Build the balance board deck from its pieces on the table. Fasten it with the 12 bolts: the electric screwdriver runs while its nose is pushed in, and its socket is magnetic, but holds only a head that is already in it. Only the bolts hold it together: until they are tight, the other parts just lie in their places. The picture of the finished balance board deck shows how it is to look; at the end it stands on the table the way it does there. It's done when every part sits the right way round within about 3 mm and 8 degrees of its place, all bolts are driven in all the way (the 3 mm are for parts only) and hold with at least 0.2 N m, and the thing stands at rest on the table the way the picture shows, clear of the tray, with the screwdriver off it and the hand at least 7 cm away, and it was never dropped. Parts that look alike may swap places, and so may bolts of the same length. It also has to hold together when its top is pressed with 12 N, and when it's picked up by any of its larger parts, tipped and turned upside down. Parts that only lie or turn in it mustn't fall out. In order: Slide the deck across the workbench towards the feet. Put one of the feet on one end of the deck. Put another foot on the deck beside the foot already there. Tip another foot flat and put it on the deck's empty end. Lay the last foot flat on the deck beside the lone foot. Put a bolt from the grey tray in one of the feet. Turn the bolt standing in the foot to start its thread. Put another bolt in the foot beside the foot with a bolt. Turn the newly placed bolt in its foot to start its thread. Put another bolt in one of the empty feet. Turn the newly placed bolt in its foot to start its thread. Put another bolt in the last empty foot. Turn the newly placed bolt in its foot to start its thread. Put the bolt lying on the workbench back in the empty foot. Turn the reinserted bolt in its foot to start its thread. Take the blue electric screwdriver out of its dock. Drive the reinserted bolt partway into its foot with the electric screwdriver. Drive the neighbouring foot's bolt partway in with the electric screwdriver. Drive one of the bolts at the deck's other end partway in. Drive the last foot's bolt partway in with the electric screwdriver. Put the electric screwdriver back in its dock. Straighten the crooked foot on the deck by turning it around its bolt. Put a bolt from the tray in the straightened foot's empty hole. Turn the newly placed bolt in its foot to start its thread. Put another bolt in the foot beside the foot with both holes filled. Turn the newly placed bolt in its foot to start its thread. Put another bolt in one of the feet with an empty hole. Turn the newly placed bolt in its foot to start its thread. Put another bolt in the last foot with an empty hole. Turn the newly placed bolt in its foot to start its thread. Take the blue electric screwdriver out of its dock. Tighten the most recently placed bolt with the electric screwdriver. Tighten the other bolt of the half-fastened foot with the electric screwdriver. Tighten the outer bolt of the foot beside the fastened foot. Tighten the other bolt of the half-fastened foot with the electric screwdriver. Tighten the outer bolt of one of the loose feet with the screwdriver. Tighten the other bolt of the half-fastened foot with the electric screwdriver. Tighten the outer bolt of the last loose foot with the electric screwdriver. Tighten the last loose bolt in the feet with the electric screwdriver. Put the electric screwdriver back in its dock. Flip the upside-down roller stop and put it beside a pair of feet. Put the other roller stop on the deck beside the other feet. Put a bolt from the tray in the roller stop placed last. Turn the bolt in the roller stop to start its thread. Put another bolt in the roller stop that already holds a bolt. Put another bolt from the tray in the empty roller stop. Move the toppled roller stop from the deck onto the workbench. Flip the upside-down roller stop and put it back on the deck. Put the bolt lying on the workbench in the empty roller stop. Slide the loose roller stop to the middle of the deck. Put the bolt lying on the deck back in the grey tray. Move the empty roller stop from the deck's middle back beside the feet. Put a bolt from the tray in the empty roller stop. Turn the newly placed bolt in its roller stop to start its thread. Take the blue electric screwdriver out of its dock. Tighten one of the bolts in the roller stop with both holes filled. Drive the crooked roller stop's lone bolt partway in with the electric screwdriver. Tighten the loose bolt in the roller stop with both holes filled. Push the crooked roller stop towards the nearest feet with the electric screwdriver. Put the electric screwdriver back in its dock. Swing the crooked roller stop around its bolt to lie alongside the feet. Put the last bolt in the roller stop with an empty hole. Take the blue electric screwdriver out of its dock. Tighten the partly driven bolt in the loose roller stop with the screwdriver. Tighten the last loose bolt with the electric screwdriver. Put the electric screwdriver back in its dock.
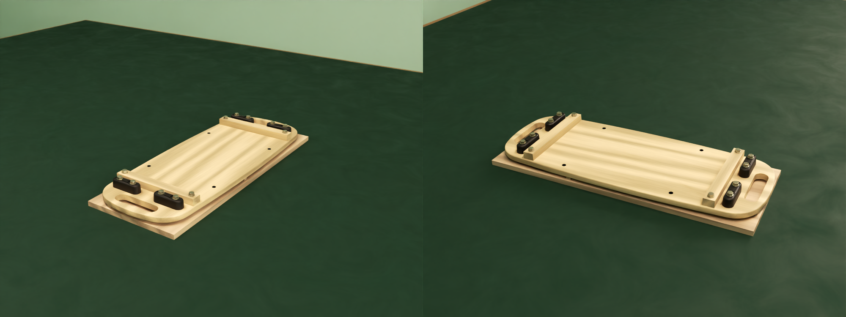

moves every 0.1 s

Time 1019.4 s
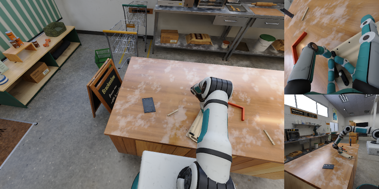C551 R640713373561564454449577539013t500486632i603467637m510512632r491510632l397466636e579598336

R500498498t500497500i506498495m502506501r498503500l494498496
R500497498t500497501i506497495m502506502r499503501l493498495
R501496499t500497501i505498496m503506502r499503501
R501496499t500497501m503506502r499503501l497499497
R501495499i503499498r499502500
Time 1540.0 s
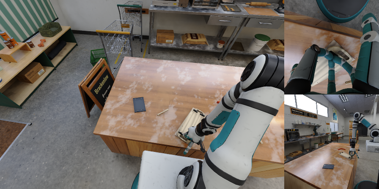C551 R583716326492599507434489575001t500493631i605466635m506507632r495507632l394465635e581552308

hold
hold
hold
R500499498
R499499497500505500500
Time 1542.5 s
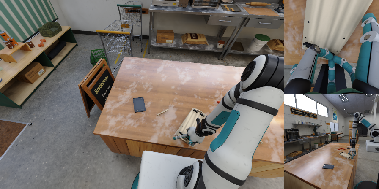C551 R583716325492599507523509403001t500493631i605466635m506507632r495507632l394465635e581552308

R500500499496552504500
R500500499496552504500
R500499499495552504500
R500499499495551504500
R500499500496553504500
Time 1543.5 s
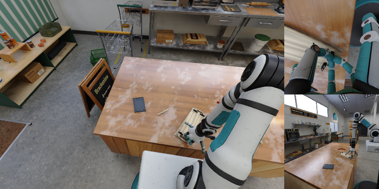C551 R583715325492599507410496456001t500493631i605466635m506508632r495507632l394465635e581552308

R500495500504451496500t500497500m501501500r499502500l499500500
R500494499505448497500t500494500i502499498m503504500r497504500l498499498
R500492498504448497500t500491501i505498496m504507500r495507501l496499497
R500492498504448496500t500498501i506498496m500501500r499502501l495499496
R499493499504448496500t500498501m501502501r498503501l495499496
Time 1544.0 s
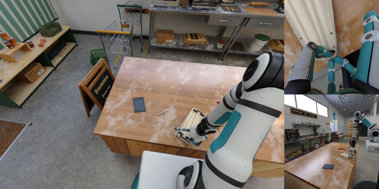C551 R583713325492599507474504403014t500485632i608465633m509512632r491512632l392465633e579549305

R499494500504449497500t500499500i503499497
R499495501504449497500t500498500
R499497501503448496500m501501500
R499498501503448496500
R498498502503449496500
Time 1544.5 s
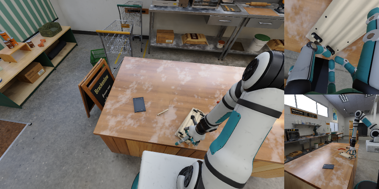C551 R583710326493600506573509432016t500484632i612463629m510513633r490513633l388464630e577548304

R498498502503449497500i501500500
R498498501502448497500
R499498501502448497500
R499498502502448497500
R499499502502448497500
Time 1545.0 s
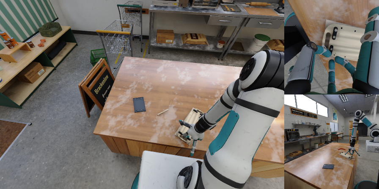C551 R582710327495600504599505514017t500484632i613463629m510513633r490513633l388464630e575547305

R499499501502449497500
R498498501502449497500
R498498501502448497500
R498498501501448498500
R498498501501448498500
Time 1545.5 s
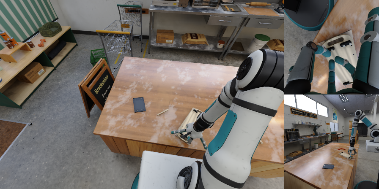C551 R581709328497600503535498594017t500484632i613463629m510513633r490513633l388464630e573547305

R499498502501448498500
R499498502501449498500
R498498502500449498500
R498498502500448498500
R498498502500448498500
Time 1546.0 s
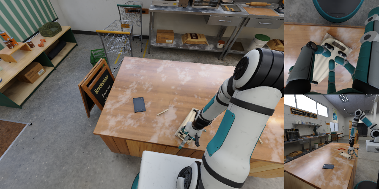C551 R580708330499600501442498581017t500484632i613463629m510513633r490513633l388464630e571547306

R498498501500449499500
R499498500500453499500
R499498500500459499500
R499499500500470499500
R500500500500482500500
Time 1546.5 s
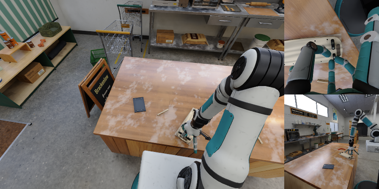C551 R579708330500600500401500514017t500484632i613463629m510513633r490513633l388464630e570546306

R501500500500492500500
R501499499
R500499499500500500500
hold
hold
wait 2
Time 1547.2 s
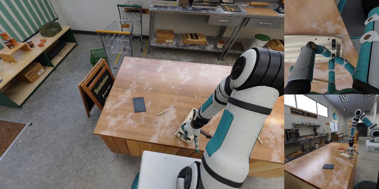C551 R579708331500600500400500507017t500484632i613463629m510513633r490513633l388464630e570546306

hold
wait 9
R502500497501505501500
R504503494502515502500
R505505491502521503500
R506505491502523504500
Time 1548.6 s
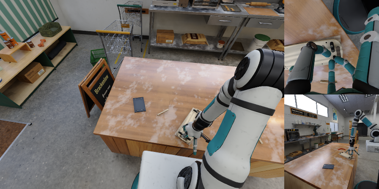C551 R580709328497600503405496529017t500484632i613463629m510513633r490513633l388464630e572547306

R506505492502523504500
R505505492501522504500
R505505492501521504500
R505505493501516503500
R503507495501509501500
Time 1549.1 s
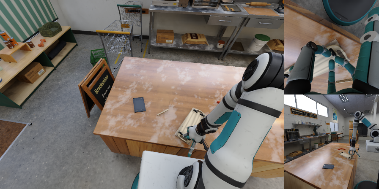C551 R583713325492599507421490561017t500484632i613463629m510513633r490513633l388464630e579549306

R501506498500504500500
R500503499
hold
hold
hold
hold
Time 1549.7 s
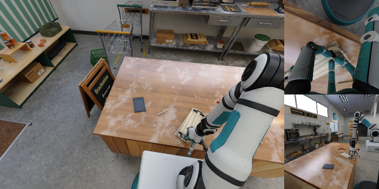C551 R583714325493599507422490562017t500484632i613463629m510513633r490513633l388464630e580551307

R501500499
R500501500
R500503500
R500503499501500501500
R500502499
